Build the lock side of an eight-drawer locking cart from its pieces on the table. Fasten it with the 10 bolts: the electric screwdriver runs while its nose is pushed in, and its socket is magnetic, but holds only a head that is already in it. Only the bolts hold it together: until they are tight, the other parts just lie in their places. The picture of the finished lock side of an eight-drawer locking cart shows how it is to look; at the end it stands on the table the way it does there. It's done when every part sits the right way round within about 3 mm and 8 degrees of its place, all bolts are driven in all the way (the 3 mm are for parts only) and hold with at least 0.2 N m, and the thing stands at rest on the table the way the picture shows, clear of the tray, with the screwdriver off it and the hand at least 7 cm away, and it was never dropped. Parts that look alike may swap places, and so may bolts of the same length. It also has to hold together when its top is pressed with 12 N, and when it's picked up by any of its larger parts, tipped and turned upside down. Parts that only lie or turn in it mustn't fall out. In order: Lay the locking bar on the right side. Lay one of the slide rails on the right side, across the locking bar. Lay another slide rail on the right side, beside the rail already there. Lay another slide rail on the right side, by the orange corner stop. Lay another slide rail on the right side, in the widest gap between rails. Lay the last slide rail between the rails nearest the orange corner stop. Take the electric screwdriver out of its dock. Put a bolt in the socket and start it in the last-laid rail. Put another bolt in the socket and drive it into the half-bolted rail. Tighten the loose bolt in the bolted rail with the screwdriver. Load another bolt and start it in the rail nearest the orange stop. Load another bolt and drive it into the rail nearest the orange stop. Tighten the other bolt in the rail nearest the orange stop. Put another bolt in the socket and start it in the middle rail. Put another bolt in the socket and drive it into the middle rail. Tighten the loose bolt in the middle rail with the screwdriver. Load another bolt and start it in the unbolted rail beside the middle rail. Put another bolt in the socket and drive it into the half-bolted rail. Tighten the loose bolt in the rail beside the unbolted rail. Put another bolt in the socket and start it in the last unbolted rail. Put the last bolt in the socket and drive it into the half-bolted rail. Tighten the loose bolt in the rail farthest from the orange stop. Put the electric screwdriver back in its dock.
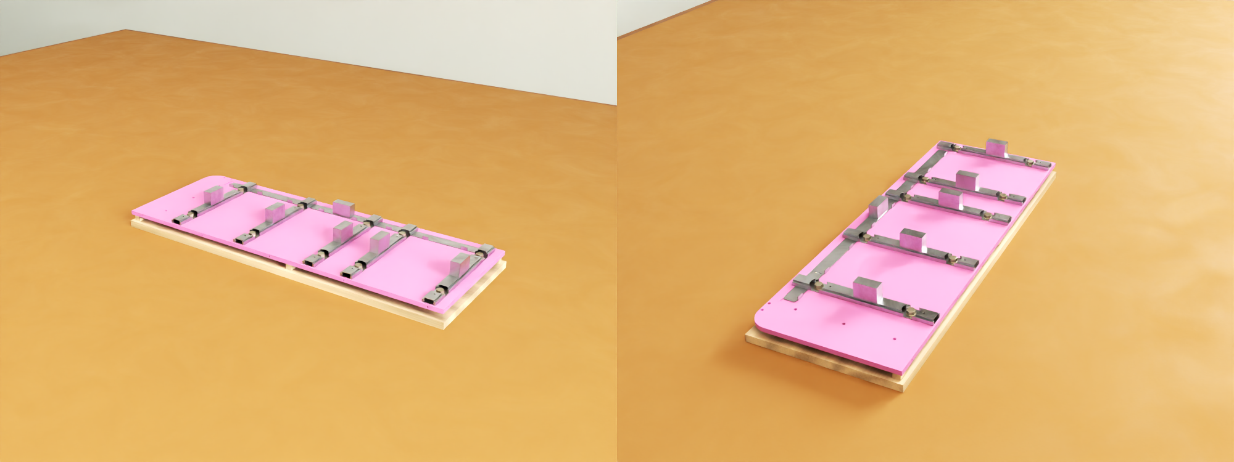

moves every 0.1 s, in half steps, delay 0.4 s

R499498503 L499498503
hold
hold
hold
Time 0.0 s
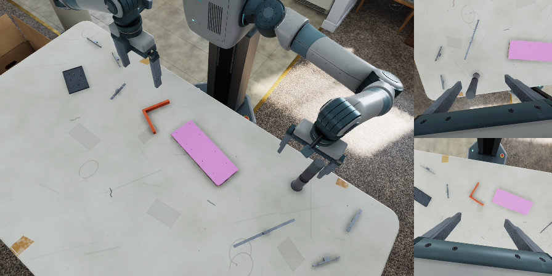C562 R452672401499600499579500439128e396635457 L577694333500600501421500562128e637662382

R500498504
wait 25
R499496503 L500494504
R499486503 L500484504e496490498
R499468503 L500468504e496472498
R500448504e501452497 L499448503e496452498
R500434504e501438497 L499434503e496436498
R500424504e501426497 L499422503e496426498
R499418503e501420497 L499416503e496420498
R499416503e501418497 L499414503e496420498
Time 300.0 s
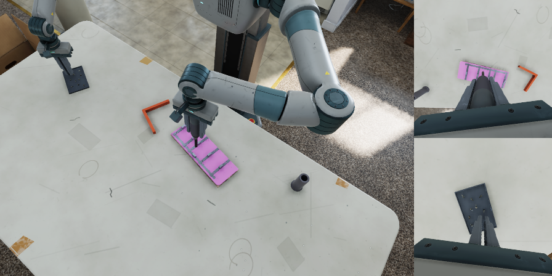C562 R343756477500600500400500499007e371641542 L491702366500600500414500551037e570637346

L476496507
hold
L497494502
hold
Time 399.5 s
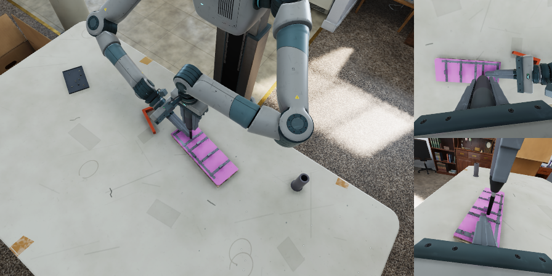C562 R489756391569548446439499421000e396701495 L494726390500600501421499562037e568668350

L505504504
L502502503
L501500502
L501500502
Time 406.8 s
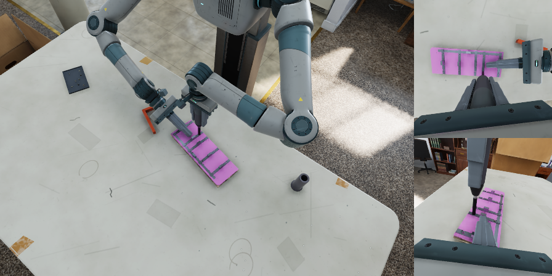C562 R489756391569548446439499421000e396701495 L499732394500600501421500562037e572672351

hold
L501504502
hold
hold
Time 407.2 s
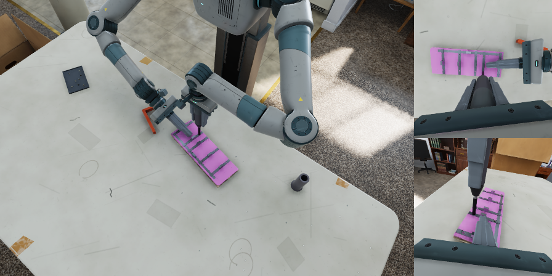C562 R489756391569548446439499421000e396701495 L499732394501600501421500562037e572672351

hold
hold
hold
hold
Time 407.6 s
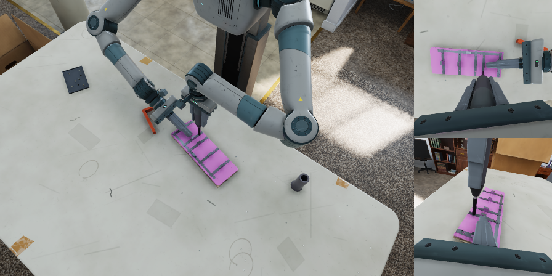C562 R489756391569548446439499421000e396701495 L499732394501600501421500562037e572672351

hold
Le502524508
hold
hold
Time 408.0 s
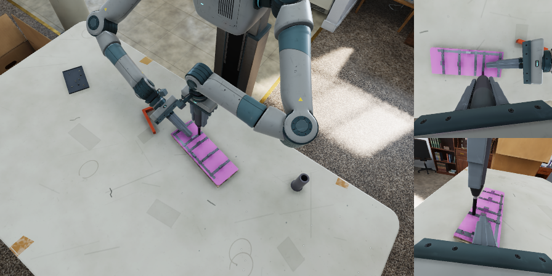C562 R489756391569548446439499421000e396701495 L499732394500600501421500562037e572672351

hold
hold
hold
hold
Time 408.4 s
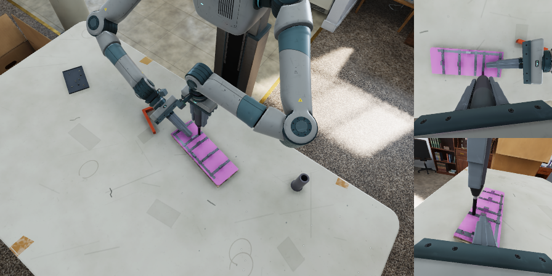C562 R489756391569548446439499421000e396701495 L499732394500600501421500562037e572675352

hold
hold
hold
hold
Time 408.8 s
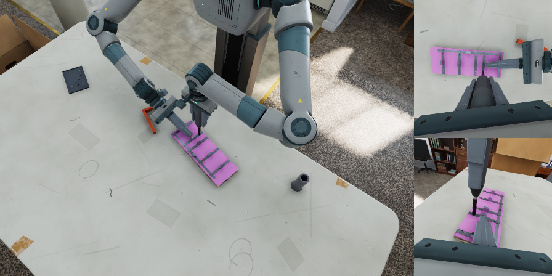C562 R489756391569548446439499421000e396701495 L499732394500600501421500562037e572675352

L500502500
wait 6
L501504502
hold
hold
L500504500
hold
hold
L500504500
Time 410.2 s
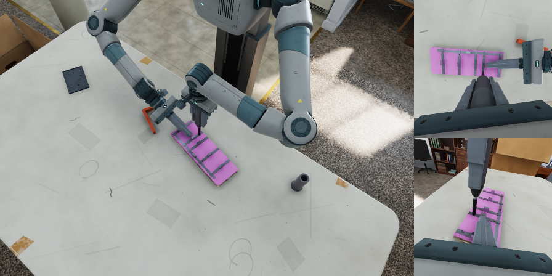C562 R489756391569548446439499421000e396701495 L499732394501600501421500562037e572675352

hold
hold
L501504502
hold
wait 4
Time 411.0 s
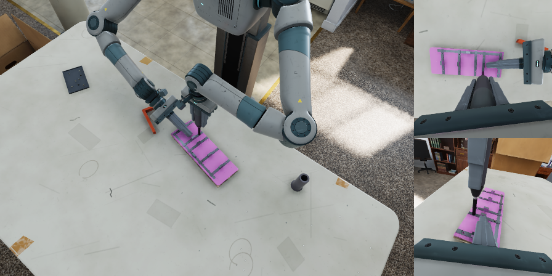C562 R489756391569548446439499421000e396701495 L499733394501600501421500562037e572675352

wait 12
R501512502 L500502500
L500500500
L500496500
L500492500
L498488501
L498488501
hold
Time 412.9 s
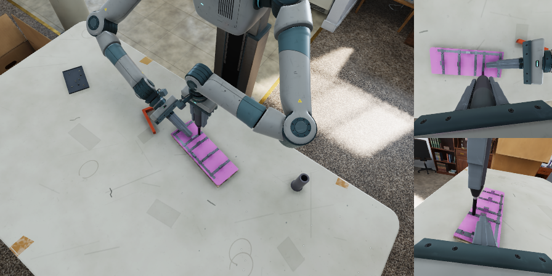C562 R490756391569548446439499421000e396701495 L499732394501600501421500562037e572675352

L498488501
hold
hold
hold
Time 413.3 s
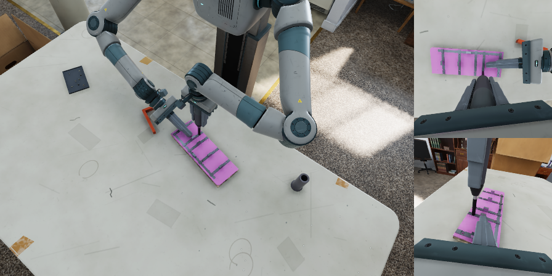C562 R490756391569548446439499421000e396701495 L499732394501600501421500562037e572674352

hold
hold
hold
hold
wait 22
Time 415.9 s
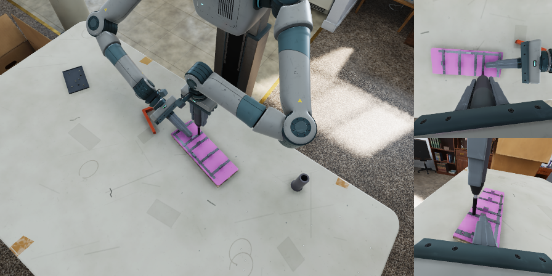C562 R490756391569548446439499421000e396701495 L499731394500600501421500562037e572674352

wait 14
L501494502
L503486501
R501508506 L503472501
R501492506504500502500 L503452501
R500476507 L501436502e490442483
R487466510512506500500 L501438502
R473462518519512496500 L502452503
R447474535535522489500 L503472505
R423486551548530484514
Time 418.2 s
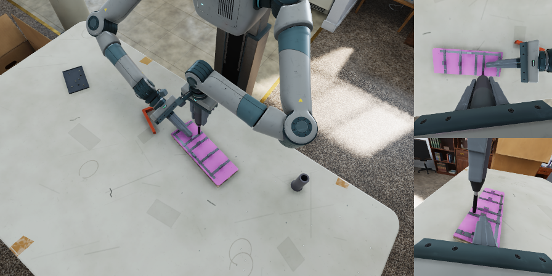C562 R489756392569549446439499421000e396701495 L499725394500600501421499562037e571671351

R400494560560540479509
R387500568565548476500e452454565
R379500570568554477500 Le499494498
R375500572569556476500
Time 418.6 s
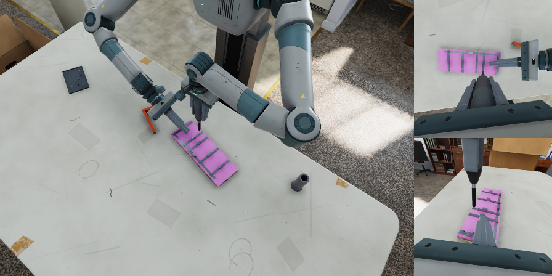C562 R482751396566555448432514428003e391697499 L499720394500600501421499562037e570665349

R375502572569558479500
R375504572567560480500
R377502571563564482500
R377500571562566483500
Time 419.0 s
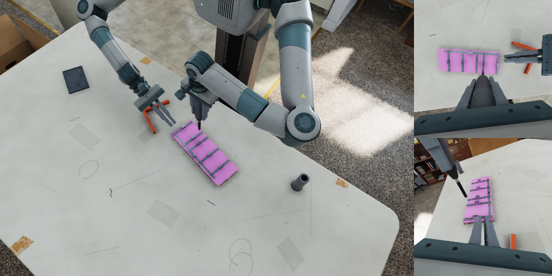C562 R466751405560564452421541455008e384689511 L499720394500600501421500562037e570664349

R377500571560568484500e474446554
R377500571559568487500
R376500569558570488500
R376498569556574489500
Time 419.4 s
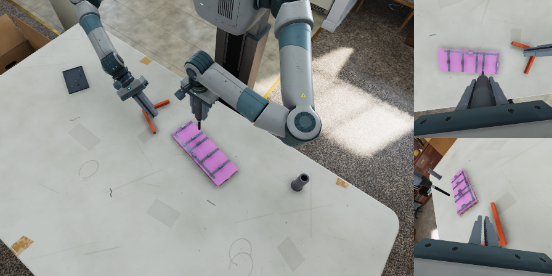C562 R446752416553574458419559502008e379681522 L499720394500600501421500562037e570664349

R376498569552576491500
R374498570552576493500
R375498572550578494500
R377496571546580496500
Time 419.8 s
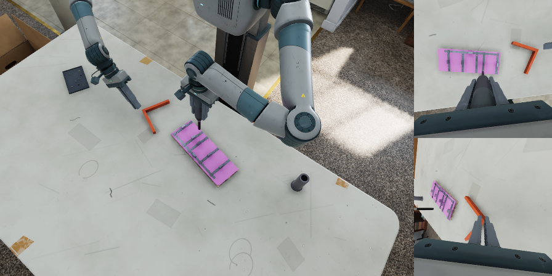C562 R423752428543583466438555556008e375673531 L499720394500600501421500562037e570664349

R378496573545582497500e494462534
R379498574542582501500
R377498575540582502500
R377496575537584504500
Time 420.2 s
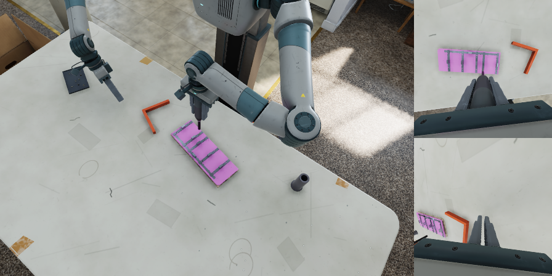C562 R403752439534590473472537589008e374666539 L499720394500600501421500562037e570664349

R376496574535586505500
R376494574533586509500
R377496571531586510500
R375498572528588512500e500482507
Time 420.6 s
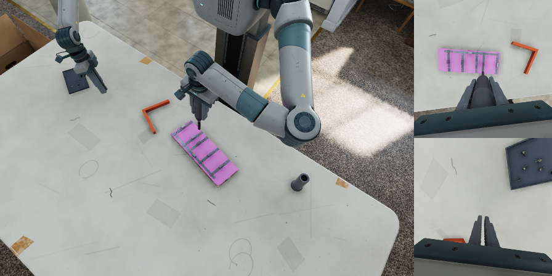C562 R383752451523595481516515598008e373661545 L499720394500600501421500562037e570664349

R377500571526586513500
R383500570522584515500
R400500562518572515500
R420500549512560514500
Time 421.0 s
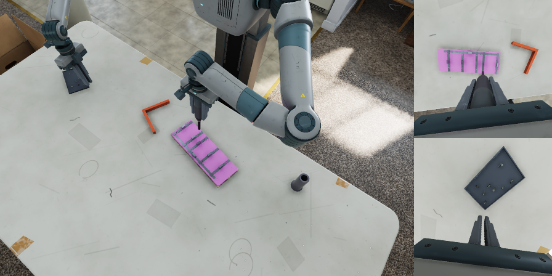C562 R366752461514598489555502584008e374658548 L499720394500600501421500562037e570664349

R446512534508540509500 L503496501
R470524520506524506500
R489526509
R498518504
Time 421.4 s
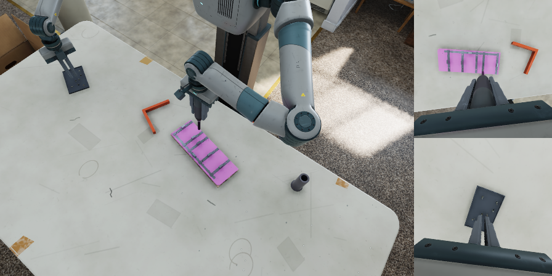C562 R346752472502600497588499548008e374656549 L499720394500600501421500562037e570664349

hold
hold
hold
hold
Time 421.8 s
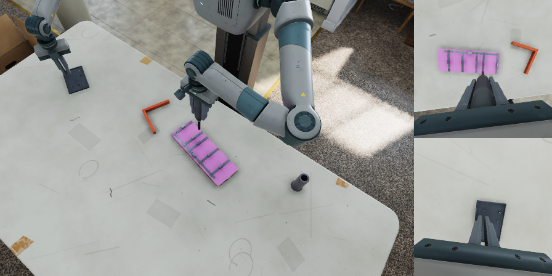C562 R342756475500600499592500539008e374658548 L499720394500600501421500562037e570664349

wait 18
L502494499
R502500503500502500500 L494490494
R501506506500506500500 L485484486
R502512511500510500500 L467472471
R501516513500510500500 L448458454
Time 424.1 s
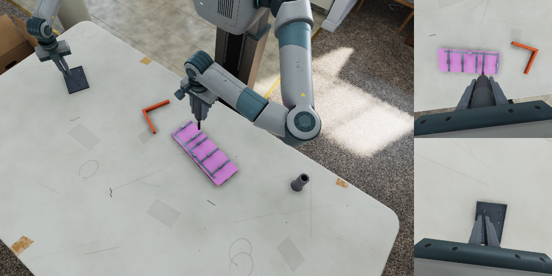C562 R341757475500600500592500539008e374658548 L499720394500600501421500562037e570664349

R500518512500508500500 L432444438
R500518507 L423436431e449452492
R502514503e498504492 L417432428e447430492
R503508501 L419434431
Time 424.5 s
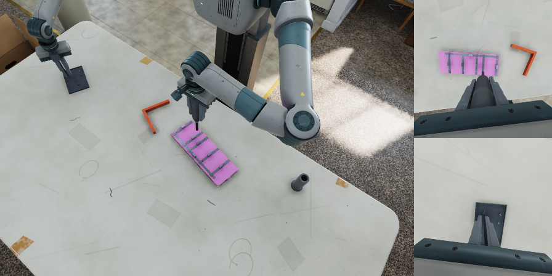C562 R341758476500600500594500535008e374659549 L494717390501600501421500562037e567662349

R503502501 L428440440e451440498
R503500501 L444452451
R503502501 L463468468
L479480480
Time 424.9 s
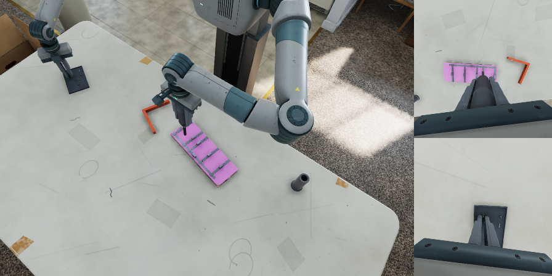C562 R341761477500600500594500533008e374659548 L481707379501600502421500562037e559652347

L491486489
hold
L500494496
hold
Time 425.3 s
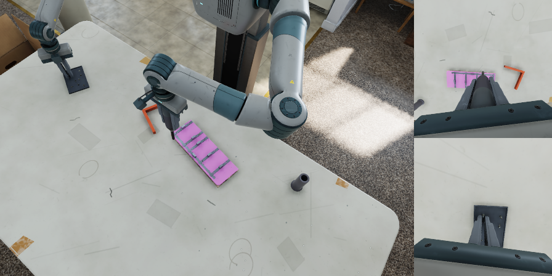C562 R341762477500600500594500533008e374659548 L473701372501600501421500562037e554647348

hold
hold
hold
hold
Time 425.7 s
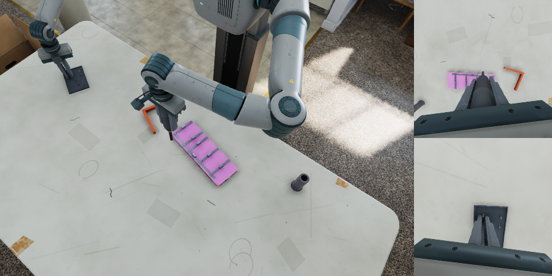C562 R341762477500600500594500533008e374659548 L473701371500600501421500562037e553647348

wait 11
R503500501498500501492
hold
hold
hold
hold
hold
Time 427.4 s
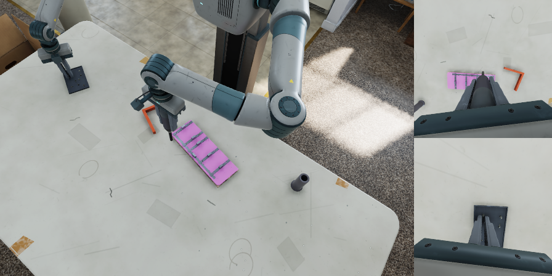C562 R341762477500600499594500533001e374659548 L473701371500600501421500562037e553647348

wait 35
R503496501
R503482501
R505464501
R507436496500498500500
R515418489499490498500
R530426476494476494500
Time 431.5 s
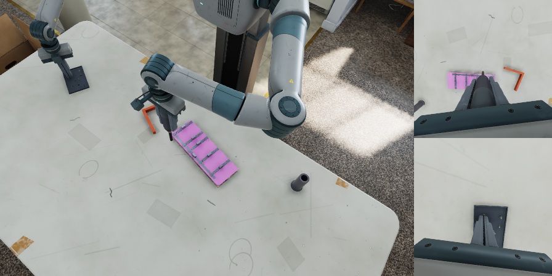C562 R341762477500600499594500533001e374659548 L473701371500600501421500562037e553647348

R548446463491460489500
R570470446485442486500
R587482431479428484500
R602488420474418483500
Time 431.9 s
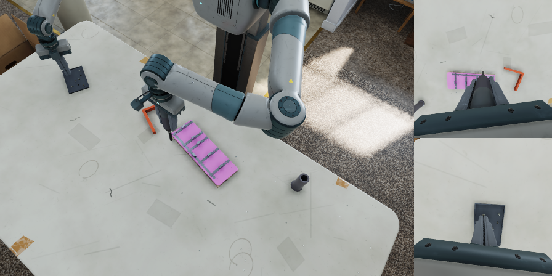C562 R342753476500600499593501536001e374655551 L473701371500600501421500562037e553647348

R609488416470414485500
R608486415467414487500
R606486416463414489500
R603486415460416491500
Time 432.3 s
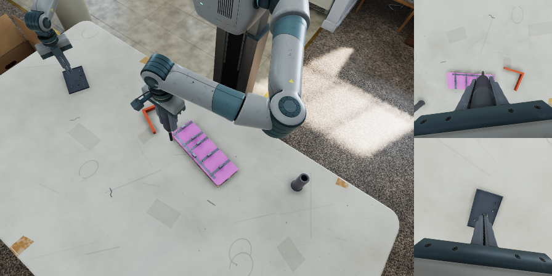C562 R355748466511599491573498568001e373655549 L473701371500600501421500562037e553647348

R603486418457416493500
R605486418453418495500e500526468
R606486420451420498500
R608486419447422500500
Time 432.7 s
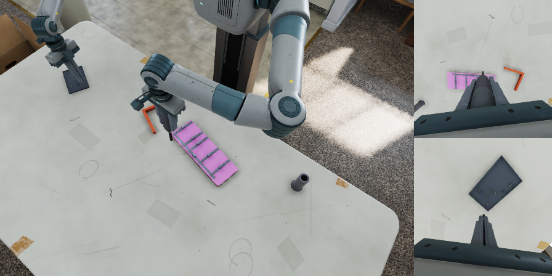C562 R369746454522596482539508592001e373659545 L473701371500600501421500562037e553647348

R609486416446424503500
R606486416445424504500
R605484414441426506500
R603484418438428508500
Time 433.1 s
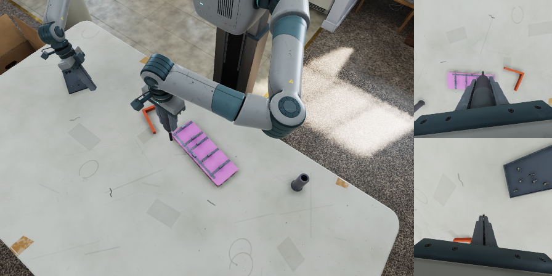C562 R388744439537588471491534593001e373663541 L473701371500600501421500562037e553647348

R603482418436432509500
R604482419433434511500
R605482421432438514500
R603482422428440516500e523560452
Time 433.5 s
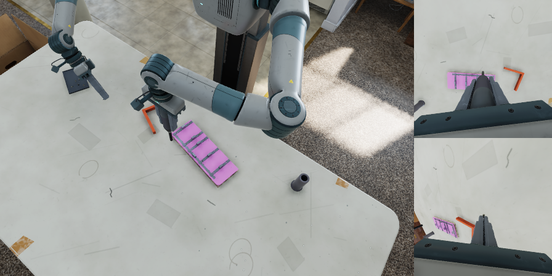C562 R402742427547580464459556571001e375670534 L473701371500600501421500562037e553647348

R601480423427444517500
R603480422425446518500
R604480419424448521500
R603482418422452522500
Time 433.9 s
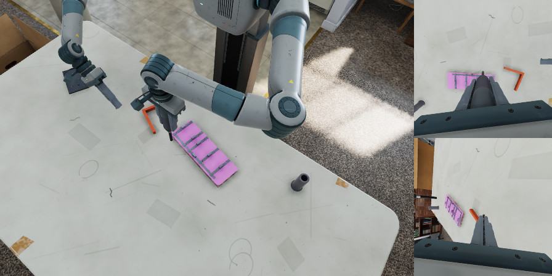C562 R421740412558567455434572521001e378679527 L473701371500600501421500562037e553647348

R601484419421454523500
R602484420419458524500
R600482421417462525500
R598482425417468525500
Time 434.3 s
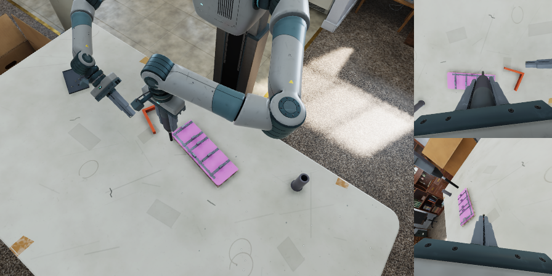C562 R435737401566555449428565477001e383690519 L473701371500600501421500562037e553647348

R593482428422472524500
R587486434436480521500
R579492441450486517500
R570500448469492511500
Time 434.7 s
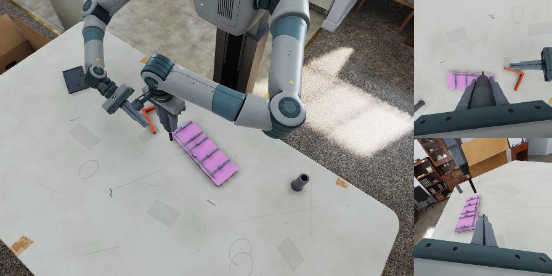C562 R451735388573540444431536437001e393703509 L473701371500600501421500562037e553647348

R560506456482496506500
R547506466
R534506478
R521504488
